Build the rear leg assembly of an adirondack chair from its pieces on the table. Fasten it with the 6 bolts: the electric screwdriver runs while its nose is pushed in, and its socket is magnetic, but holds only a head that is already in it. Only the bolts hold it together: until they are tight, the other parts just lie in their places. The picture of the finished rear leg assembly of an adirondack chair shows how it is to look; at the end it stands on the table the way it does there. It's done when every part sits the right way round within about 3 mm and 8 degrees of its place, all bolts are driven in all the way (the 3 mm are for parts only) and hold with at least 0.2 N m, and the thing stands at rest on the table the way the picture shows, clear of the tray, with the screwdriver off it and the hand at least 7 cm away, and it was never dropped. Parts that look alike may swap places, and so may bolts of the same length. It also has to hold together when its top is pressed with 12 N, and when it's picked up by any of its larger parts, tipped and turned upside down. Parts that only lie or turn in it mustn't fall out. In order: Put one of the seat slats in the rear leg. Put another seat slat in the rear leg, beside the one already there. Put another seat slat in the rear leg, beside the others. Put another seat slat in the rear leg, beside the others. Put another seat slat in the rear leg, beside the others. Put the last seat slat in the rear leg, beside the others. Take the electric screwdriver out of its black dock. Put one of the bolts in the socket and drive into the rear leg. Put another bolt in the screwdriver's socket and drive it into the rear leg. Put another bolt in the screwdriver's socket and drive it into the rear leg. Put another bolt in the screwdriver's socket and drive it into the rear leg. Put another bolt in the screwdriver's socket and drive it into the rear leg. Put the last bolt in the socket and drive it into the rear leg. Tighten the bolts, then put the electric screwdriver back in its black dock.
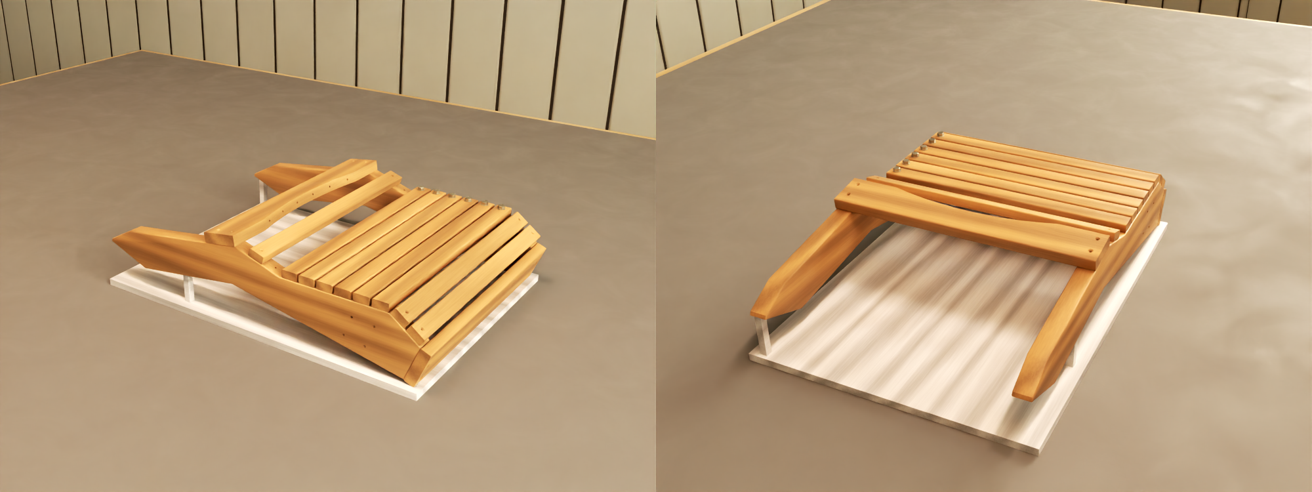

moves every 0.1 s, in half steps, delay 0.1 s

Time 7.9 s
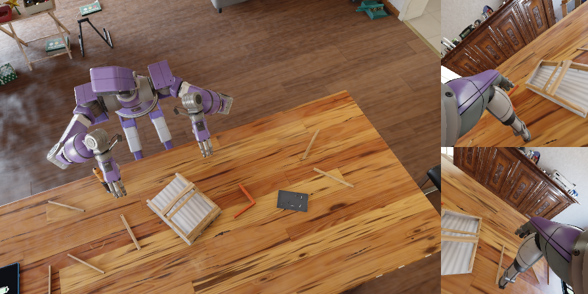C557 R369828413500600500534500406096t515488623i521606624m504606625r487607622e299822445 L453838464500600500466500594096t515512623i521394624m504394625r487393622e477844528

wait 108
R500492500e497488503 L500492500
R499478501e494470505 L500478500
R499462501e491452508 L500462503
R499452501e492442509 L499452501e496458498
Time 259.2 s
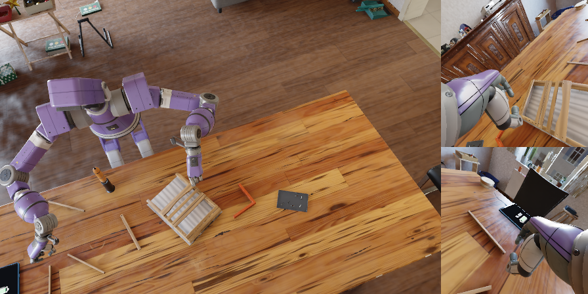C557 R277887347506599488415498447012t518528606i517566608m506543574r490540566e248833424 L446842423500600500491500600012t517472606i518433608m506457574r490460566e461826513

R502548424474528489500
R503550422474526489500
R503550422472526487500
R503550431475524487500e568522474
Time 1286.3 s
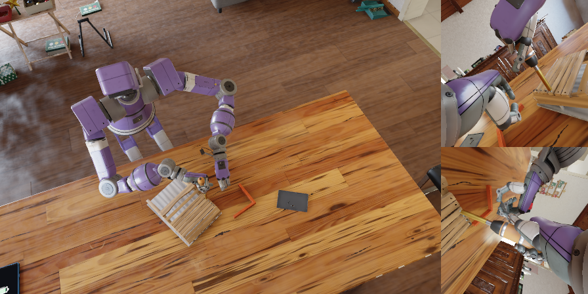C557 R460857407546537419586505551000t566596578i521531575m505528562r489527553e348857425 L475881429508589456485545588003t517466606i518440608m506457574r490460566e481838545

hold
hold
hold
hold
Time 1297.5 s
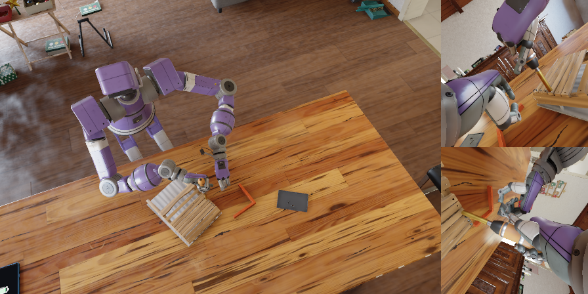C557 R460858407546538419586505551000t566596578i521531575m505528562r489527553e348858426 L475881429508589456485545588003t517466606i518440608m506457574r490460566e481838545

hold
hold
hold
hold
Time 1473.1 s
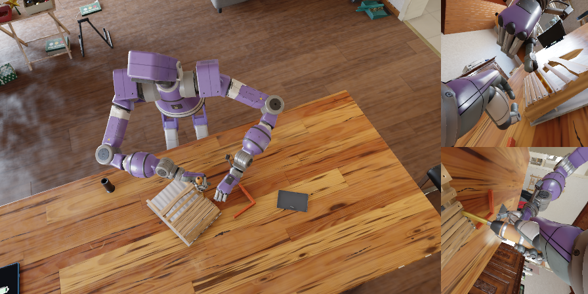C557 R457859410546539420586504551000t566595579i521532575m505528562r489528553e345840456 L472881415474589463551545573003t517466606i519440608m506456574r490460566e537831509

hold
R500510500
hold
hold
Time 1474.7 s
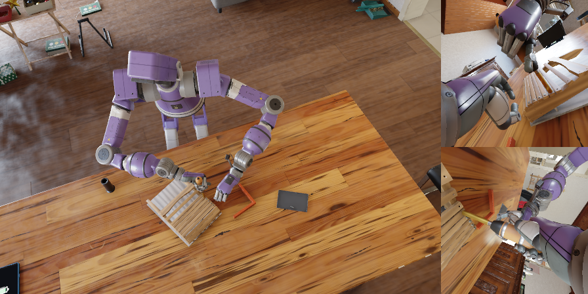C557 R457859410546539420586504551000t566596578i521531575m505528562r489527553e345841456 L472881415474589463551545573003t517466606i519440608m506456574r490460566e537831509

hold
hold
hold
hold
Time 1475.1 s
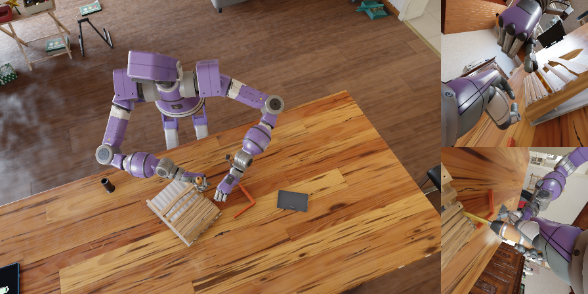C557 R457859410546539420586504551000t566596578i521531575m505528562r489527553e345841456 L472881415474589463551545573003t517466606i519440608m506456574r490460566e537831509

Re495482491
hold
hold
hold
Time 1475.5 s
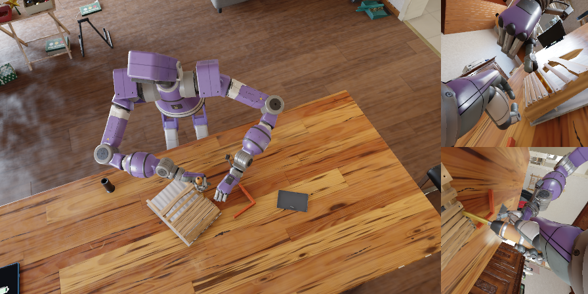C557 R457859410545539420586504551000t566596578i521531575m505528562r489527553e344838454 L472881415474589463551545573003t517466606i519440608m506456574r490460566e537831509

hold
hold
hold
hold
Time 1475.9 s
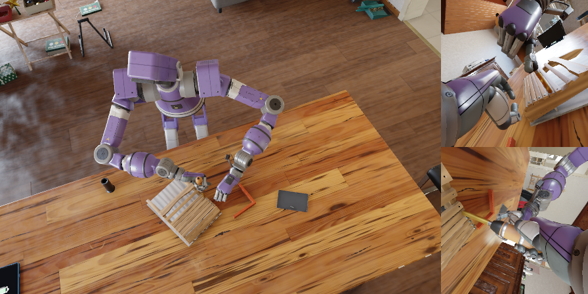C557 R457859410546539420586504551000t566596578i521531575m505528562r489527553e344838454 L472881415474589463552545573003t517466606i519440608m506456574r490460566e537831509

hold
hold
hold
hold
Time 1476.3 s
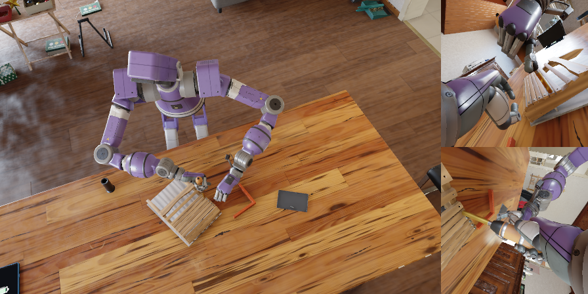C557 R457859410546539420586504551000t566596578i521531575m505528562r489527553e344838454 L472881415474589463551545573003t517466606i519440608m506456574r490460566e537831509

hold
hold
hold
hold
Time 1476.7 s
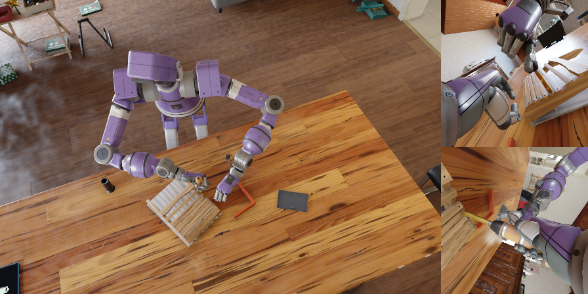C557 R457859410546539420586504551000t566596578i521531575m505528562r489527553e344838454 L472881415474589463551545573003t517466606i519440608m506456574r490460566e537831509

hold
hold
hold
hold
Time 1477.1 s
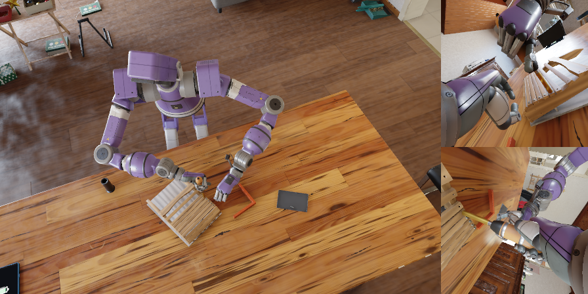C557 R457859410546539420586504551000t566596578i521531575m505528562r489527553e344838454 L472881415474589463551545573003t517466606i519440608m506456574r490460566e537831509

hold
hold
hold
hold
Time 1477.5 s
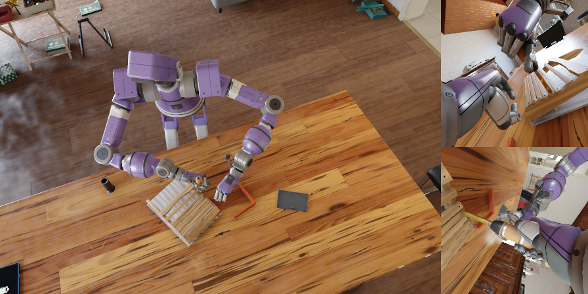C557 R457859410546539420586504551000t566596578i521531575m505528562r489527553e344838454 L472881415474589463551545573003t517466606i519440608m506456574r490460566e537831509

hold
hold
hold
hold
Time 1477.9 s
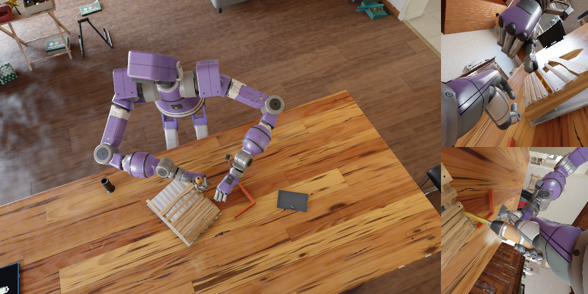C557 R457859410546539420586504551000t566596578i521531575m505528562r489527553e344838454 L472881415474589463551545573003t517466606i519440608m506456574r490460566e537831509

hold
hold
hold
hold
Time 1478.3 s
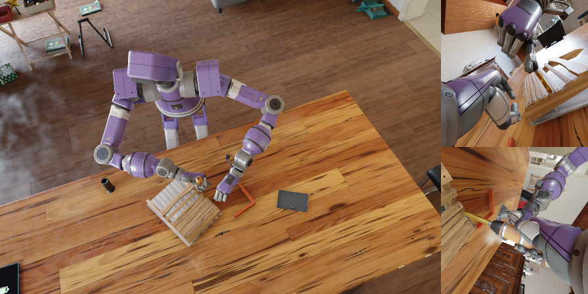C557 R457859410546539420586504551000t566596578i521531575m505528562r489527553e344838454 L472881415474589463551545573003t517466606i519440608m506456574r490460566e537831509

hold
hold
hold
hold
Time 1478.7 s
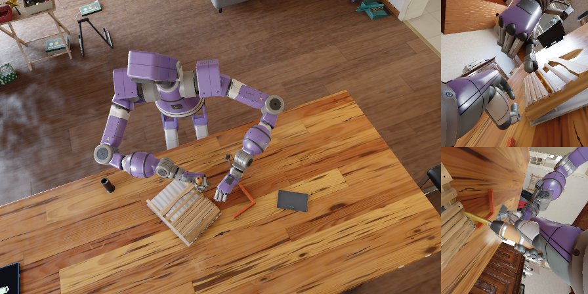C557 R457859410546539420586504551000t566596578i521531575m505528562r489527553e344838454 L472881415474589463551545573003t517466606i519440608m506456574r490460566e537831509

hold
hold
hold
hold
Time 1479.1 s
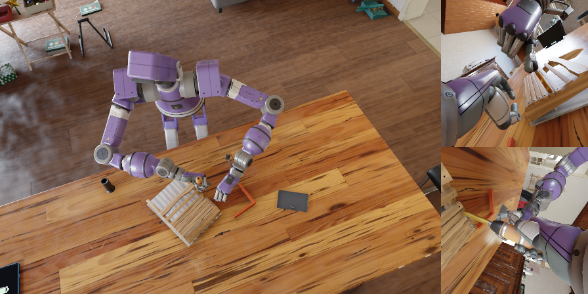C557 R457859410546539420586504551000t566596578i521531575m505528562r489527553e344838454 L472881415474589463551545573003t517466606i519440608m506456574r490460566e537831509

hold
hold
hold
hold
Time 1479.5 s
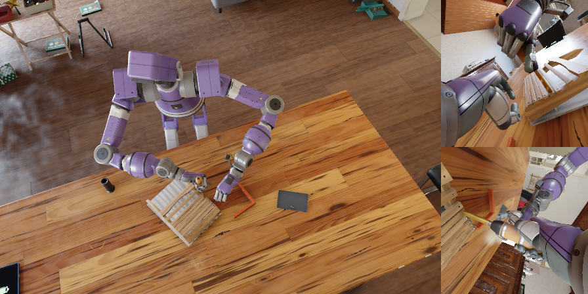C557 R457859410546539420586504551000t566596578i521531575m505528562r489527553e344838454 L472881415474589463551545573003t517466606i519440608m506456574r490460566e537831509

hold
hold
hold
hold
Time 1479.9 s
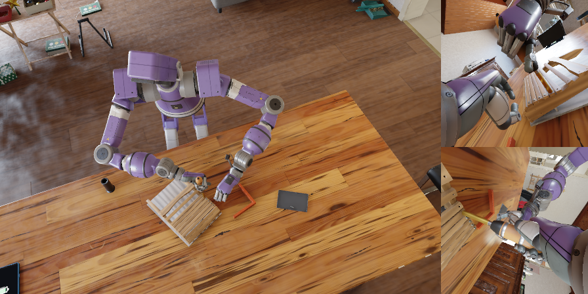C557 R457859410546539420586504551000t566596578i521531575m505528562r489527553e344838454 L472881415474589463551545573003t517466606i519440608m506456574r490460566e537831509

hold
hold
hold
R500508500
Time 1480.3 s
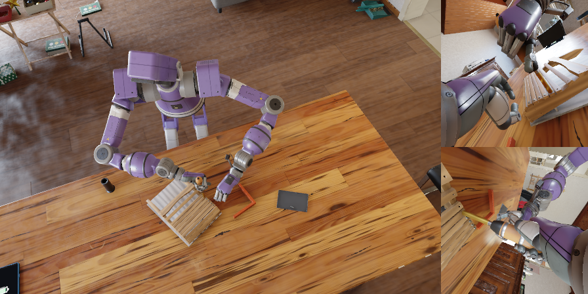C557 R457859410546539420586504551000t566596578i521531575m505528562r489527553e344838454 L472881415474589463551545573003t517466606i519440608m506456574r490460566e537831509

R500504500
R499500501
R499498501
R499498501
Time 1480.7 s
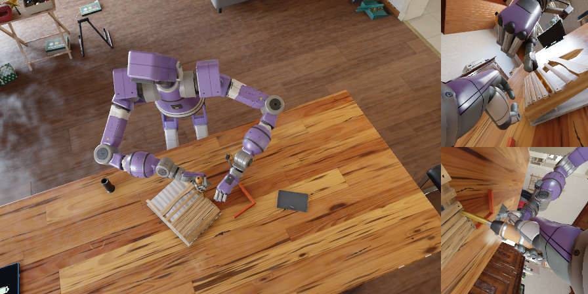C557 R457859410546539420586504551000t566596578i521531575m505528562r489527553e344837454 L472881415474589463551545573003t517466606i519440608m506456574r490460566e537831509

R499496501
R499494501
R499492501500500500500
R500490500
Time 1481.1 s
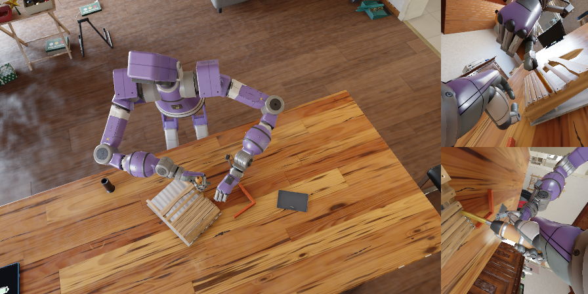C557 R457858410545538420586505551000t566596578i521532575m505528562r489527553e344838454 L472881415474589463551545573003t517466606i519440608m506456574r490460566e537831509

R500492500
hold
hold
hold
